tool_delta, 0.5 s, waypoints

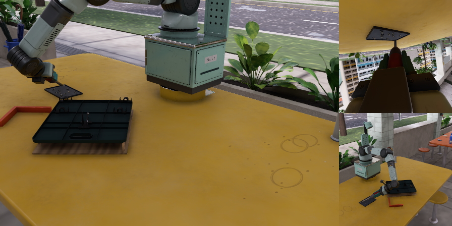R -454 390 1249, 3 51 86, -100 1 3, 35. Camera 479, 1 39 92, 100 -2 0

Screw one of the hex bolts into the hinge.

R508497500498497500490
